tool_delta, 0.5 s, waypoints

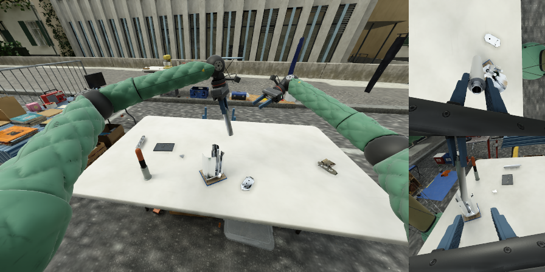R 303 291 741, -83 50 -25, -29 0 96, 51. L 105 284 647, 28 96 -10, -41 3 -91, 29. Base. Camera 685, 0 56 83, 100 0 0

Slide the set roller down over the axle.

R501500499 L452558506475490436471 B500500500
